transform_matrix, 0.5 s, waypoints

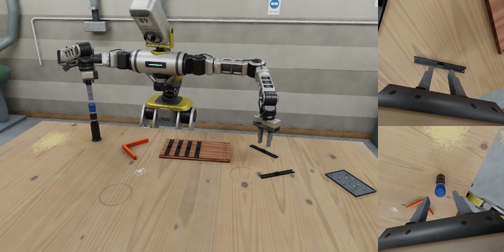R 422 -205 228, 0 0 -100, -80 -60 0, 56. L 320 597 47, 0 0 -100, -58 -81 0, 36. Base. Camera 1497 563 623, -88 -24 -40, -26 96 1
right matrix: 0.601 -0.799 0.001 0.422 -0.799 -0.601 0.004 -0.205 -0.003 -0.003 -1.000 0.228; gripper: 0.056
left matrix: 0.813 -0.582 -0.001 0.320 -0.582 -0.813 0.003 0.597 -0.003 -0.002 -1.000 0.047; gripper: 0.036
base: 0.000 0.000 0.000

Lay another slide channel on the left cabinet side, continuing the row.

left matrix: 0.816 -0.578 0.000 0.321 -0.578 -0.816 0.004 0.598 -0.002 -0.003 -1.000 0.018; gripper: 0.032
